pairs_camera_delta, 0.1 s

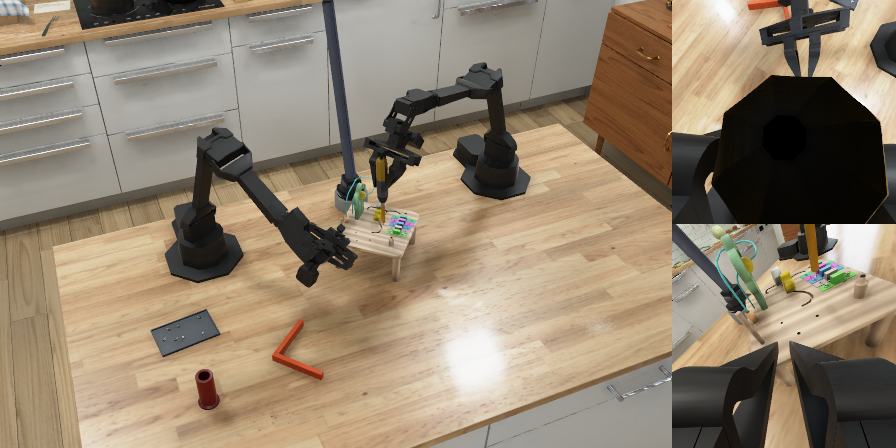R 20 41 1840, 40 -12 91, 78 57 -27, 10. L 115 -98 1795, -26 92 30, -77 -39 51, 28. Camera 1310, -1 -78 -63

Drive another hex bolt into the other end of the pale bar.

R: position x=-40 y=+13 z=-11 rotation rx=-3.3 ry=+0.3 rz=+11.5 | L: position x=+12 y=-1 z=-1 rotation rx=+0.3 ry=+1.2 rz=+1.2 grip=-5
